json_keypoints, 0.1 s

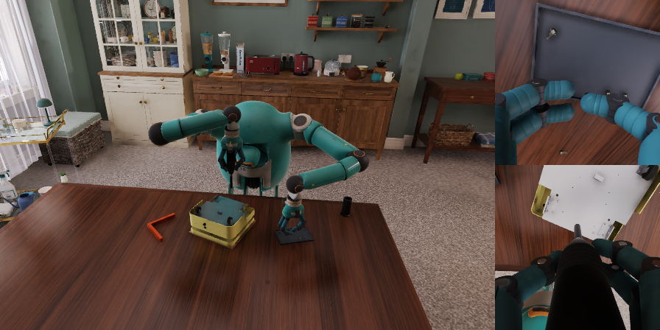R 327 -69 277, -2 -2 -100, 9 -100 2, 21, tips 0 -19 146, 12 21 146, -12 17 147. L 441 199 41, -1 1 -100, -43 90 1, 5, tips 0 12 130, 12 -11 131, -12 -10 130. Base. Camera 1551 108 922, -89 -8 -46, -9 100 1
{"right": {"points": [328.9, -65.7, 396.8, 324.9, -48.0, 276.4, 328.5, -89.3, 277.4], "thumb": [0.0, -19.5, 145.7], "index": [11.5, 21.2, 146.3], "middle": [-11.5, 17.0, 146.7]}, "left": {"points": [441.8, 197.9, 161.5, 435.4, 210.2, 41.6, 446.1, 188.0, 41.3], "thumb": [0.0, 11.6, 129.6], "index": [11.5, -10.5, 130.6], "middle": [-11.5, -10.0, 130.5]}, "base": [0.0, 0.0, 0.000]}

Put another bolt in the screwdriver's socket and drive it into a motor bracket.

{"right": {"points": [328.7, -65.6, 397.8, 325.4, -55.4, 277.5, 327.7, -81.7, 278.1], "thumb": [0.0, 11.0, 130.1], "index": [11.5, -6.9, 132.3], "middle": [-11.5, -2.9, 138.5]}, "left": {"points": [454.4, 202.0, 160.4, 444.7, 212.3, 40.6, 461.3, 193.4, 40.3], "thumb": [0.0, 11.1, 129.5], "index": [11.5, -10.0, 130.7], "middle": [-11.5, -9.7, 130.4]}, "base": [-0.1, 0.1, 0.000]}
